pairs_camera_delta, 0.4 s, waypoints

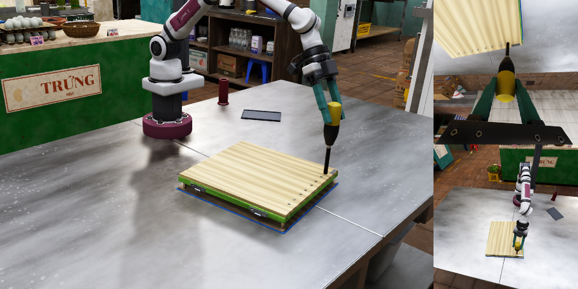R 289 -68 1072, 28 96 -3, 82 -22 53, 37. Camera 559, 2 -92 -40

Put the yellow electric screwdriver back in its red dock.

position x=+5 y=-41 z=+9 rotation rx=+0.7 ry=-0.1 rz=+0.4 grip=-37
